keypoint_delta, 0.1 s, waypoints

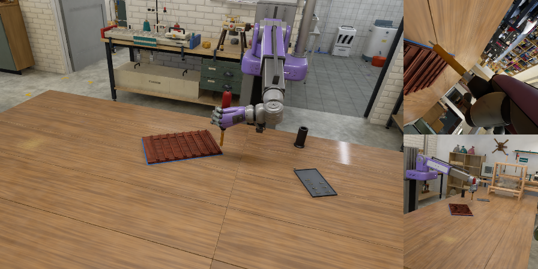R 65 480 945, -68 9 73, -71 19 -68, 0, tips 36 64 103, 19 32 73, 5 29 74, -8 26 68, -20 28 66. Base. Camera 663, 3 52 86, 100 -5 0

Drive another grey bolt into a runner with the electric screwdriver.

R470499513497501497498501497t498503498i501499496m500500500r499499499l501501485 B500500500
